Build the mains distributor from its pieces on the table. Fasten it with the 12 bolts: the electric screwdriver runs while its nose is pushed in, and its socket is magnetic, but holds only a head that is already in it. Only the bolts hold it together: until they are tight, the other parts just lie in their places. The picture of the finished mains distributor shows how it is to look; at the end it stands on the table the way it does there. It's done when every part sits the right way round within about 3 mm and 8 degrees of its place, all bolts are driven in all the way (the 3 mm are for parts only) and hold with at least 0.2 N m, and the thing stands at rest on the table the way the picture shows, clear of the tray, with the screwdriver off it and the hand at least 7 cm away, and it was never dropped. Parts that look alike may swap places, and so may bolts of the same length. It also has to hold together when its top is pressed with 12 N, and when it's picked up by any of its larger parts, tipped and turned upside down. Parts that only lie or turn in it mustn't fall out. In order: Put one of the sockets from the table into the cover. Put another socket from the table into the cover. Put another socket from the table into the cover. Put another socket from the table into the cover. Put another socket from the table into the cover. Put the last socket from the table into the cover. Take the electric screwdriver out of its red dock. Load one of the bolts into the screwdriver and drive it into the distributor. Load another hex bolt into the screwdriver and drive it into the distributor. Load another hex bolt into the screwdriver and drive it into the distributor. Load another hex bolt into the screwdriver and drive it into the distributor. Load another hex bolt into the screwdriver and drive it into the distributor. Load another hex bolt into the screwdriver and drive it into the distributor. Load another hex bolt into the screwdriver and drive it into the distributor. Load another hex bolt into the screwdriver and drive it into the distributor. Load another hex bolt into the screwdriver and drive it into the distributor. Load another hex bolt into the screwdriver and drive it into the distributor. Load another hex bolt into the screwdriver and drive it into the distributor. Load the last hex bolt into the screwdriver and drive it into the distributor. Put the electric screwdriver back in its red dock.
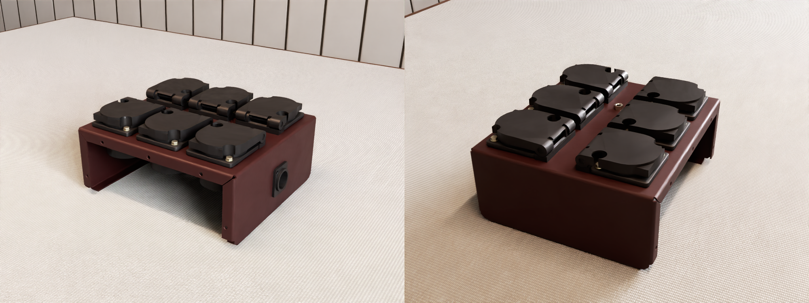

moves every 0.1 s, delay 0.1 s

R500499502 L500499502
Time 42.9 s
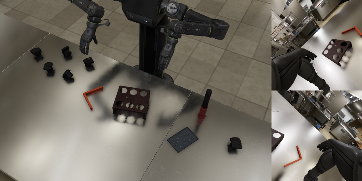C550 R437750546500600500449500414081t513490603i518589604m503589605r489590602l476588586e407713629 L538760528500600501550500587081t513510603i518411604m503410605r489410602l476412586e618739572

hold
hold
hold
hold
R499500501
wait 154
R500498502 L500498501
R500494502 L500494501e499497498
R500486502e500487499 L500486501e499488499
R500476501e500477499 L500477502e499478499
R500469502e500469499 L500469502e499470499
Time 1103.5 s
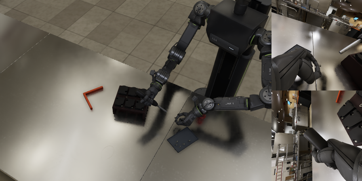C550 R512774465494476403424564488000t530555585i516530560m504528560r493525556l482525553e564790575 L554815471427555540534479591000t515467590i516456591m506463557r492465551l483467546e664760465

L478480505502501502500
Rt498504498 L484485504
Rm500509489 L490490502i500502499
L496494501
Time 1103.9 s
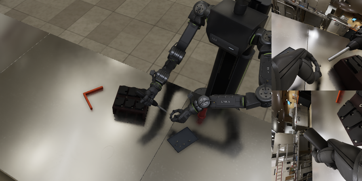C550 R512774465494476403424565488000t530555585i516530560m504528560r493525556l482525553e564790575 L547808472426552543536476590000t515467590i516456591m506463557r492465551l483467546e658757465

L498496501
Lt500498499
hold
hold
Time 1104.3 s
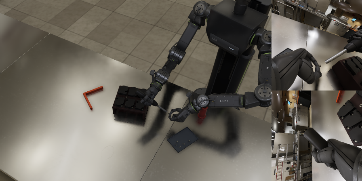C550 R512774465494476403424564488000t530555585i516530560m504528560r493525556l482525553e564790575 L545807472426552543536476590000t515467590i516456592m506463557r492465551l483467546e657757465

hold
hold
hold
hold
Ri502507487
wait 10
Rm501509489
Rt498505497
hold
Ri501507486m500509489
hold
Rl498510484
hold
hold
Rl499510484
Rm499509489
hold
hold
hold
hold
Rl500510484
hold
hold
Rm500509489
hold
hold
hold
hold
hold
hold
Rl499510484
hold
hold
hold
hold
hold
hold
Li501503498
hold
Lt499498499
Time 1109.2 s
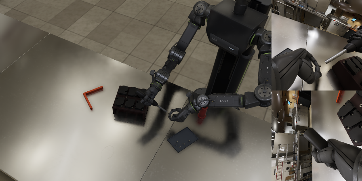C550 R512774465494476403424564488000t530555585i517530560m504528560r493525556l482525553e564790575 L545807472426552543536476590000t515467590i516456592m506463557r492465551l483467546e657757465

hold
hold
hold
hold
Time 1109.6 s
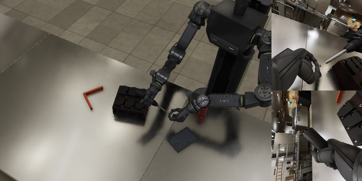C550 R512774465494476403424564488000t530555585i517530560m504528560r493525556l482525553e564790575 L545807472426552543536476590000t514467590i516456592m506463557r492465551l483467546e657757465

Lt501499499
hold
Rm501509489
Lt500498500
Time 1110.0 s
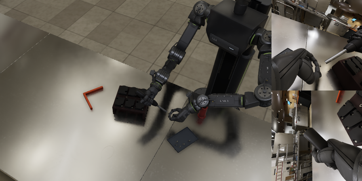C550 R512774465494476403424564488000t530555585i517530560m504528560r493525556l482525553e564790575 L545807472426552543536476590000t515467590i517457591m506463557r492465551l483467546e657757465

Li500502499
hold
Rm500509489
Lt501498499
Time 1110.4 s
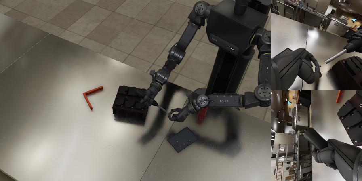C550 R512774465494476403424564488000t530555585i517530560m505528560r493525556l482525553e564790575 L545807472426552543536476590000t514467590i516457592m506463557r492465551l483467546e657757465

hold
hold
Rm499509489
L499497501499500500500
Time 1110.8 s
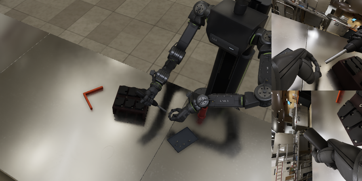C550 R512774465494476403424564488000t530555585i517530560m505528560r493525556l482525553e564790575 L545807472426552543536476590000t515467590i516457592m506463557r492465551l483467546e657757465

Ri501508486 L497495501498499500500
L496493502
L495494503
Rr498512487 L497495503
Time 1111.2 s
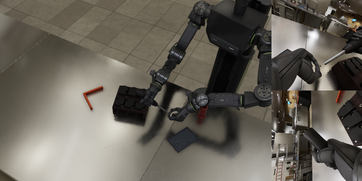C550 R512774465494476403424564488000t530555585i516530560m504528560r493525556l482525553e564790575 L544805472426552542535478591000t515467590i516457592m506463557r492465551l483467546e656756466

L498496502
hold
L500497501
L500498501
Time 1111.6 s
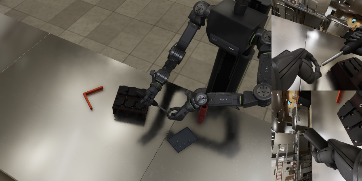C550 R512774465494476403424564488000t530555585i516530560m504528560r492525556l482525553e564790575 L543805473426553542535478591000t515467590i516457592m506463557r492465551l483467546e655756466

hold
hold
hold
hold
Rm500509488
Rt498506497r499512487
hold
hold
hold
hold
hold
Rm501509489
hold
Rt498505496
Ri501507486
hold
Rm500509489
Rt498505498
hold
Rm499509489
Rt498505497
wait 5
Ri502507486
hold
hold
Rl499510483
hold
Rm500509488
hold
hold
L500499501
L499499501
L499498501
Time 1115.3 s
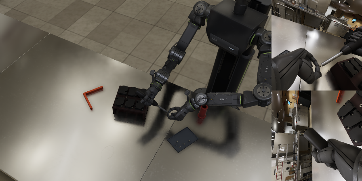C550 R512774465494476403424564488000t530555586i517530560m504528559r493525556l482524553e564790575 L543804473426552542535478591000t515467590i516457592m506463557r492465551l483467546e655756466

Rr499512487 L499498501
Ri501507486 L499497501
hold
L499498502
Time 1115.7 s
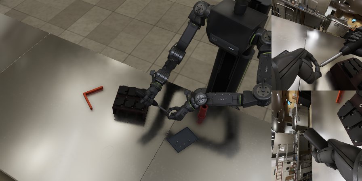C550 R512774465494476403424564488000t530555586i517530560m504528559r493525556l482524553e564790575 L542804473426552542535478591000t515467590i516457592m506463557r492465551l483467546e655756466

L499498502
Rm501509489
hold
hold
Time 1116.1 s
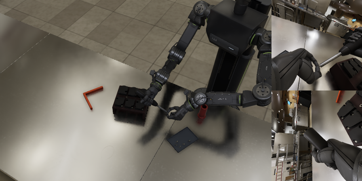C550 R512774465494475403424564488000t530555586i516530560m505528560r493525556l482524553e564790575 L542804473426553541535478591000t515467590i516457592m506463557r492465551l483467546e654755466

Rm500509489
hold
Rt499505496
hold
hold
Rl500510484
Rm499509489
Rt498504498
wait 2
R501498501500500499500l499510484
Rt498504498
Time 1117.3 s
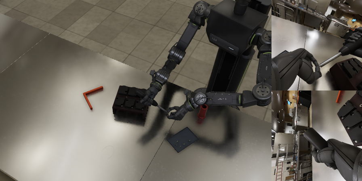C550 R512774465494475403424564488000t531555585i517530560m504528560r493525556l482525553e564790575 L542804473426552541535478591000t515467590i516457592m506463557r492465551l483467546e654755466

hold
hold
Rm500509489 L500499501
hold
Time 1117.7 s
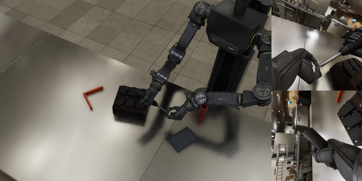C550 R512774465494475403424564488000t530555585i517530560m504528560r493525556l482525553e564790575 L542803473426552542535478591000t515467590i516457592m506463557r492465551l483467546e654755466

hold
hold
hold
hold
hold
hold
hold
hold
Rt498504498
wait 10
Rt498504497
hold
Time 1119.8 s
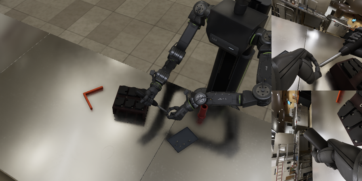C550 R512774465494475403424564488000t530555585i516530560m505528560r493525556l482525553e564790575 L542803473426552542535478591000t515467590i516457592m506463557r492465551l483467546e654755466

Rr498512488
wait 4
Rr499512487
Rt498504498m501509489
hold
hold
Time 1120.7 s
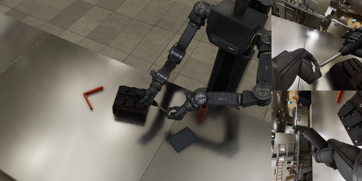C550 R512774465494475403424564488000t530555585i516530560m505528560r493525557l482525553e564790575 L542803473426552542535478591000t515467590i516457592m506463557r492465551l483467546e654755466

Rm500509489
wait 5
Rm499509489
hold
hold
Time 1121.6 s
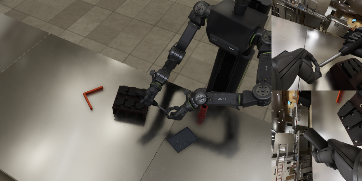C550 R512774465494475403424564488000t530555585i516530560m505528560r493525557l482525553e564790575 L542803473426552542535478591000t515467590i516457592m506463557r492465551l483467546e654755466

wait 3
Rr498512486
hold
hold
Rm500509489
Rt498505498
Rr499512487
hold
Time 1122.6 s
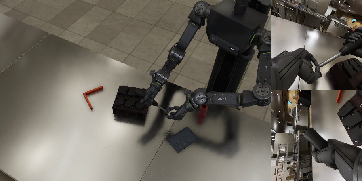C550 R512774465494475403424564488000t530555586i516530560m504528560r492525556l482525553e564790575 L542803473426552542535478591000t515467590i516457592m506463557r492465551l483467546e654755466

hold
hold
Rt498505496
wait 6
Rm501509489
hold
Lt501498499i500501499
Lt500499500i500501500
Lt500501500i500499500
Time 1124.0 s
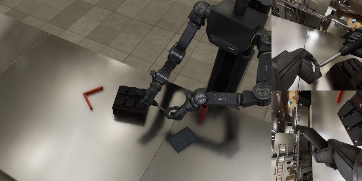C550 R512774465494475403424564488000t530555585i516530560m505528560r493525556l482525553e564790575 L542803473426552542535478591000t515467590i516456592m506463557r492465551l483467546e654755466

Rt499505498m500509489 Lt500502500i500498500
Lt500503500i500497500
Lt500503500i500497500
Rm499509489 Lt500504500i500497500
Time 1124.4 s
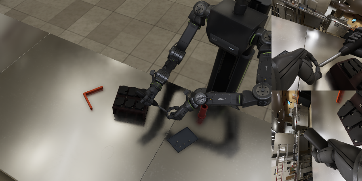C550 R512774465494475403425565488000t531555586i516530560m505528560r493525556l482525553e564790575 L542803473426552542535478591000t515469590i516454592m506463557r492465551l483467546e654755466

Lt500502500i499496500m500500503r500500502l500500501
Lm500501504r500501503l500501502
Lm500500504l500501502
Rt498505496 Lr500501502
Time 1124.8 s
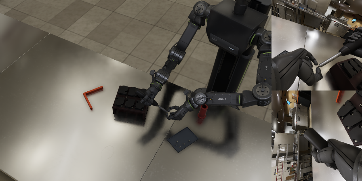C550 R512774465494475403425565488000t531555586i516530560m504528560r493525556l482525553e564790575 L542803473426552542535478591002t515472590i515450592m506464560r492466553l482467548e654755466

L502500501m499500502r500500502l500500501
R499498502 L503501501l500500501
R495493504501500501500 Ll500500501
R491488509501500504500l499510485 Ll500500501
R492486519502500510500
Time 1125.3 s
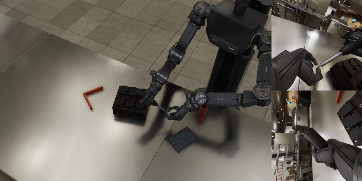C550 R512773466494475403425565488000t530555585i516530560m504528560r493525556l482525553e564790575 L542804473426552542535478591003t515472590i515450592m505464562r492466555l482468549e655756466

R495487528503500516500
R498488535504500521500t498504498 L501499501499501502500
R499487539504500523500r499512486e486508538 L501499501498502505500
R498486540504500525500m500509488 L501500501497503509500
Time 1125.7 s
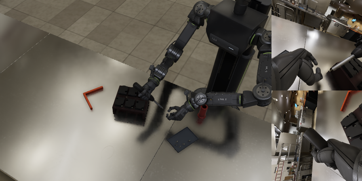C550 R510769473497478403416553490000t530555585i516530560m504528560r493525556l482525553e561792582 L542804473426552542536478591003t515472590i515450592m505464562r492466555l482468550e655756466

R499486539504500525500 L501500501497504512500
R499486539504500525500 L501500501497504514500
R499485539505500525500r499512487 L501500500497504514500
R499485540505499525500l499510484 L502500501497504511500e511530512
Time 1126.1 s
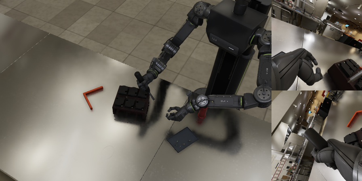C550 R509765486503483402404528492000t530555585i516530560m504528559r493525556l482525553e556794595 L542804473422545543541486590003t515472590i515450592m505464562r492466555l482468550e658762467

R499487540504499525500 L502500501498503508500
R499488538504499523500
R499492533503500521500 L501499500
R500501524503500515500
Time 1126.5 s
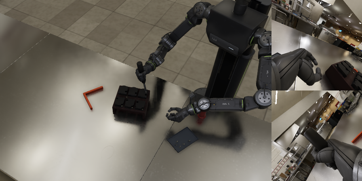C550 R508761499507489401400501493000t530555585i516530560m504528559r493525556l482525553e553793609 L542804473419538545546492588003t515472590i515450592m505464562r492466555l482468550e661770470

R500509514501500509500
R501510506
R501506503
hold
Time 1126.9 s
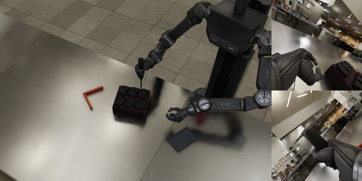C550 R508763505508492401401487493000t530555585i516530560m504528559r493525556l482525553e554794616 L542804473419537545546493588003t515472590i515450592m505464562r492466555l482468550e662771471

R501501502m501509489
hold
hold
Rm500509489
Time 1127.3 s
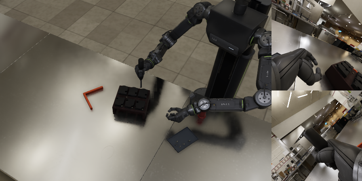C550 R508764505508492401401487493000t530555585i516530560m505528559r493525556l482525553e555794616 L542804473419537545546493588003t515472590i515450592m505464562r492466555l482468550e662771471

R501498500501500501500
hold
Rr498512487
hold
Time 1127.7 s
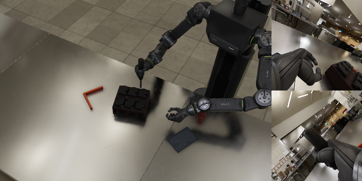C550 R508764505508492401401487493000t530555585i516530560m505528559r493525556l482525553e554794616 L542804473419537545546493588003t515472590i515450592m505464562r492466555l482468550e662771471

R502499501
Rm499509489
hold
Rl500510484
Rt498504498
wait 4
Rm500509489
Rl499510484
hold
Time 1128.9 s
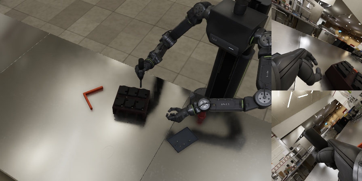C550 R508764505508492401401487493000t530555586i516530560m504528559r492525556l482525553e555794616 L542804473419537545546493588003t515472590i515450592m505464562r492466555l482468550e662771471

hold
hold
hold
hold
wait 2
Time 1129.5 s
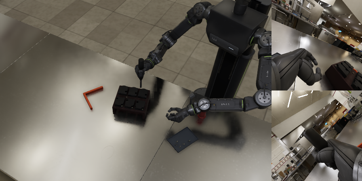C550 R508764505508492401401487493000t530555586i516530560m504528559r492525556l482525553e555794616 L542804473419537545546493589003t515472590i515450592m505464562r492466555l482468550e662771471

hold
Rr499512488
hold
hold
Rm501509489
Rr499512487
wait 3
Rm500509490
hold
hold
Rm499509489
hold
hold
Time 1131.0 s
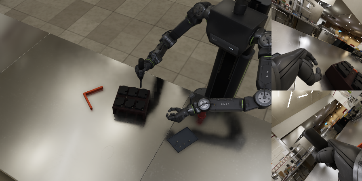C550 R508764505508492401401487493000t530555586i516530560m504528560r493525556l482525553e555794616 L542804473419537545546493588003t515472590i515450592m505464562r492466555l482468550e662771471

hold
hold
hold
Rr498512487
hold
Rm500509489
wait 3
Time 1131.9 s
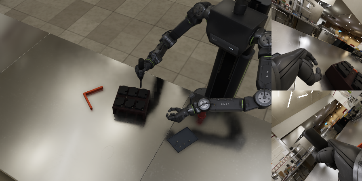C550 R508764505508492401401487493000t530555586i516530560m504528560r492525556l482525553e555794616 L542804473419537545546493589003t515472590i515450592m505464562r492466555l482468550e662771471

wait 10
Rr499512486
hold
hold
hold
Rm501509489
R502502501
R502506502
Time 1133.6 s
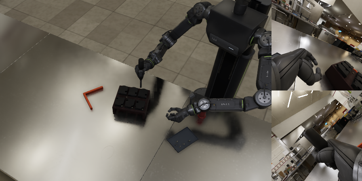C550 R508764505508492401401487493000t530555586i516530560m505528560r493525556l482525553e555794616 L542804473419537545546493588003t515472590i515450592m505464562r492466555l482468550e662771471

R502508502r499512487
R502508502
R502506501m500509488
hold
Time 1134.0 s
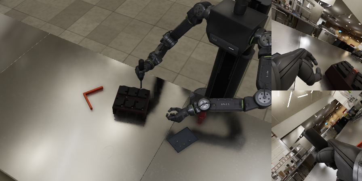C550 R508767506508492401401487493000t530555586i516530560m505528560r493525556l482525553e556796616 L542804473419537545546493588003t515472590i515450592m505464562r492466555l482468550e662771471

R501501500
R501501500m499509489
R501501500
R501501500r498512487
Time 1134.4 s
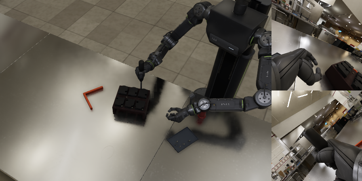C550 R508768506508492401401487493000t530555586i516530560m505528559r493525556l482525553e557796616 L542804473419537545546493589003t515472590i515450592m505464562r492466555l482468550e662771471

hold
R501500500
hold
R501500501
